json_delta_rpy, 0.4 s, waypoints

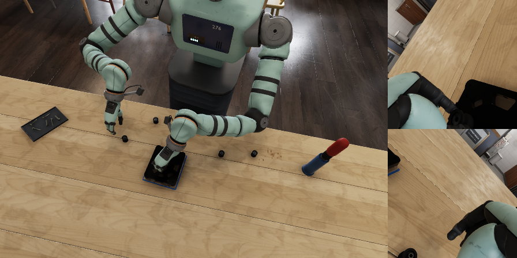R 494 -206 849, 0 0 -100, 100 0 0, 20, tips 13 17 105, 13 63 106, 5 37 62. L 567 6 818, -1 0 -100, -94 35 1, 5, tips 13 -26 104, 13 -50 105, 5 -38 53. Base. Camera 846 158 1554, -53 -12 -84, -32 94 7

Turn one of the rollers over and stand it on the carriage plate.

{"right": {"position": {"x": 0.0, "y": 0.1, "z": 0.0}, "grip": 0.26, "thumb": {"thumb_x": 0.1, "thumb_y": -0.1, "thumb_z": 0.0}, "index": {"index_x": 0.0, "index_y": -0.2, "index_z": 0.0}, "middle": {"middle_x": 0.0, "middle_y": 0.1, "middle_z": -0.2}}, "left": {"position": {"x": 2.0, "y": -0.3, "z": -10.8}, "grip": 0.00, "thumb": {"thumb_x": 0.8, "thumb_y": -8.6, "thumb_z": -2.7}, "index": {"index_x": 1.1, "index_y": 8.2, "index_z": -2.7}, "middle": {"middle_x": 0.0, "middle_y": 0.0, "middle_z": -0.1}}, "base": {"forward": 0.0, "left": -0.2, "turn_left": 0.0}}
